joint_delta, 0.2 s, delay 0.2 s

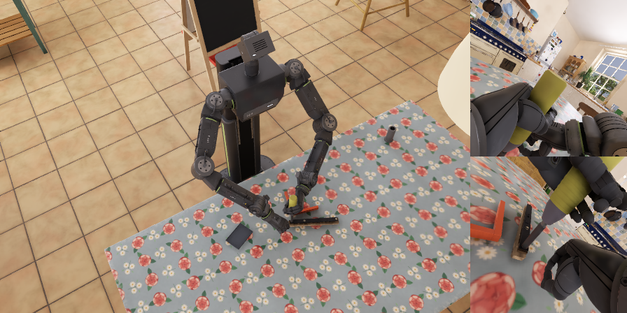R joints 67 43 -98 79 66 -19 14, 598 -175 798, 11 8 -99, 81 57 14, 0, tips 14 34 90, 16 42 91, 5 38 53, -9 36 47, -19 35 43. L joints 53 12 -79 68 36 8 97, 577 -154 928, -8 -98 -19, -99 10 -12, 0, tips 15 -40 99, 18 -43 106, 4 -33 100, -10 -38 103, -22 -43 92. Torso joints 734. Base. Camera 1294 -691 2513, -55 25 -80, 49 87 -6

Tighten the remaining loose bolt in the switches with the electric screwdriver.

R501502501503498499502501t501505498i501496498m500500500r500500500l500500500 L492504509509504498500500t502477485i497524487m500501499r500500500l499502499 B500500500
